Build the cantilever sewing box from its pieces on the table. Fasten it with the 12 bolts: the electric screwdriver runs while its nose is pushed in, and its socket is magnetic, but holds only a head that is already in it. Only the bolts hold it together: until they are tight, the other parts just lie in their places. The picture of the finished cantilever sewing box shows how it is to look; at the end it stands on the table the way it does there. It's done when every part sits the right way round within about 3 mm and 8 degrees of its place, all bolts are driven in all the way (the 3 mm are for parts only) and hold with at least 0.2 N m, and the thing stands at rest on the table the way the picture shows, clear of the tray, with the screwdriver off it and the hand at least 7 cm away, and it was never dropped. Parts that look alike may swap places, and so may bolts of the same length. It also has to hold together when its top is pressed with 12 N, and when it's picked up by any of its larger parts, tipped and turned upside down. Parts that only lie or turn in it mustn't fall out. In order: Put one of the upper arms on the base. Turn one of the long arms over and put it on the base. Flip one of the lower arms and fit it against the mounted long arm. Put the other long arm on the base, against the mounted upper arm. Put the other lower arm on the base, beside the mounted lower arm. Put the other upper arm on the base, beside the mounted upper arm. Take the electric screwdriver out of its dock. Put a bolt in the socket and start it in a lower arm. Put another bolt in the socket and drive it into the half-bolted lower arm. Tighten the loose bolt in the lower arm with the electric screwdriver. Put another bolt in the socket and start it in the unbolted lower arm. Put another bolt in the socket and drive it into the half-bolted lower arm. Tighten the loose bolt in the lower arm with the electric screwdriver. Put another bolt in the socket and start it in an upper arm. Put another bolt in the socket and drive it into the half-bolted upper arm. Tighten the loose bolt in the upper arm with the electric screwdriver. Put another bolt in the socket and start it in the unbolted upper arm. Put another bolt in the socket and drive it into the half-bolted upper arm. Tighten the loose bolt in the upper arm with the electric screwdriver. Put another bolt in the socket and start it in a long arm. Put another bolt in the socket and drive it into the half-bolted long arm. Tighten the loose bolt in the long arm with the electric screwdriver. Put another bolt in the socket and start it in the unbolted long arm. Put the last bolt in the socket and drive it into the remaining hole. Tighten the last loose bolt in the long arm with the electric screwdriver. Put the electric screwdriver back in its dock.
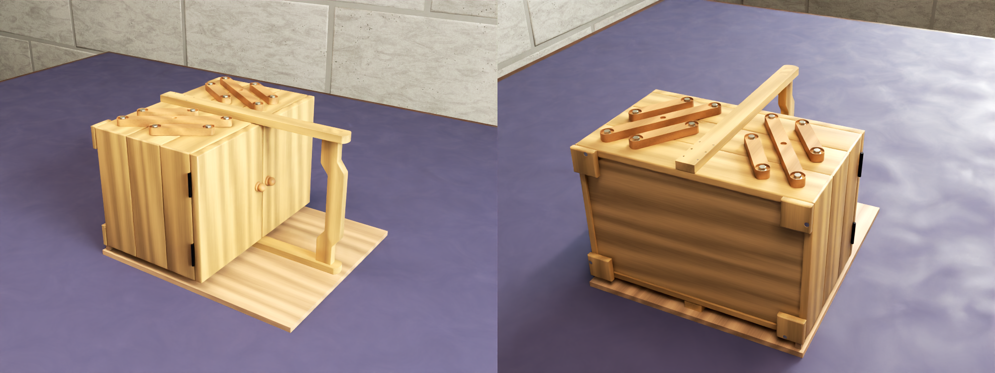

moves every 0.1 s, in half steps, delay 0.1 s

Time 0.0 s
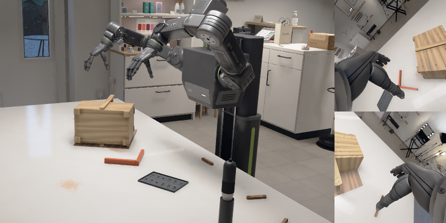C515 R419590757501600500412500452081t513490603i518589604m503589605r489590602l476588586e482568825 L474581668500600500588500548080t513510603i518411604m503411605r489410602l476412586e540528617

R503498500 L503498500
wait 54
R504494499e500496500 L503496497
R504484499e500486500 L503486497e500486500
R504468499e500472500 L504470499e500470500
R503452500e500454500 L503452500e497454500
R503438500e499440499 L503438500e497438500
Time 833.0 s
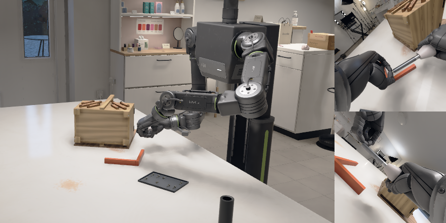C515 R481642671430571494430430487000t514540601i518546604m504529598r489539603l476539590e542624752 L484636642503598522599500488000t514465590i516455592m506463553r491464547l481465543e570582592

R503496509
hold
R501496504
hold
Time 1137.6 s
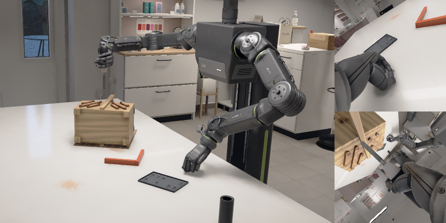C515 R425578713447517417584522451000t514541601i518546604m504529599r489539603l477539591e484561809 L524660622484598515568500573000t515467589i516455590m506464559r492466552l482467547e599580591

hold
Li500503499m500499498l500499499
Lr500500499
Ll500499499
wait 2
L503500500
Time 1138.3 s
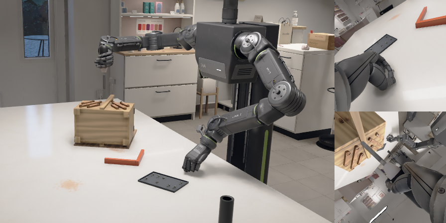C515 R425578713447517417584522451000t514541601i518546604m504529599r489539603l477539591e484561809 L524660622484598515568500573000t515467589i516455591m506463556r492465550l482466545e599580591

L503496500
L503492500
L503486500t501497499
L503482500t501496498i501504498r500499499l500500499
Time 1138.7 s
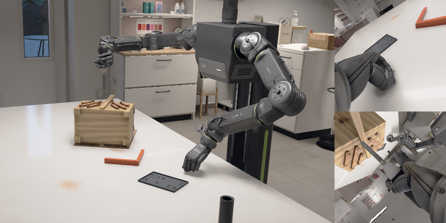C515 R425578713447517417584522451000t514541601i518546604m504529599r489539603l477539591e484561809 L525659622484598515568500573000t515467589i516456591m506463556r492465550l482466545e599580591

L503482500t501495498i501505498m500500499r500499498
L501484501m500500498l500499498
Lr500499498
Lm500500498
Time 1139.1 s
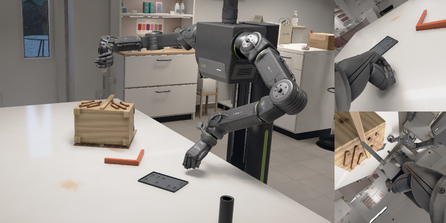C515 R425578713447517417584522451000t514541601i518546604m504529599r489539603l477539591e484560809 L525657623484598515568500573000t515467590i516456591m506463554r492464548l482465543e600578590

L501498499
hold
Rl500498499
hold
hold
hold
hold
hold
hold
hold
hold
hold
hold
Rt506516492l499499500
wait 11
Li501505497
hold
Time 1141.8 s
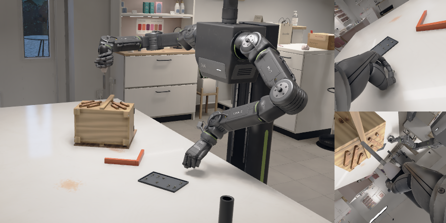C515 R425578713447517417584522451000t514541601i518546604m504529599r489539603l477539591e484560809 L525657622484598515568500573000t515467590i516456591m506463553r492464547l482465543e600578590

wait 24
Rm500498498
hold
Rm500498499
Rm500499500
hold
hold
hold
hold
hold
hold
hold
hold
R506498497 L500498500t501489494i501510493m500500501r500500501
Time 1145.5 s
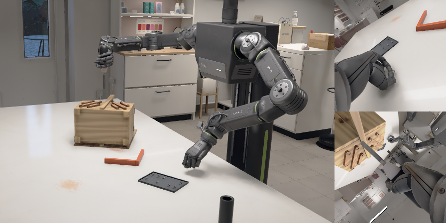C515 R425578713447517417584522451000t514541601i518546604m504529599r489539603l477539591e484560809 L525657622484598515568500573000t515467590i516456591m506463553r492464547l482465543e600578590

R509500492499502496500 L496494498t502484489i503515488
R515504478499504490500 L489488494t503483489
R522506465498508486500 L482480492i503516487r499500499
R533510447496510479500 L475472488m500499499
